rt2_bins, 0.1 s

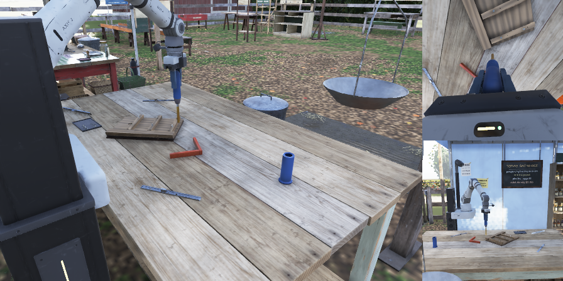R 354 -592 252, 0 0 -100, 52 -86 0, 32. Base. Camera -709 11 578, 72 -53 -44, -59 -80 0

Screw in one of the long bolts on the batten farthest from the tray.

0 128 128 128 128 128 128 255 130 128 128
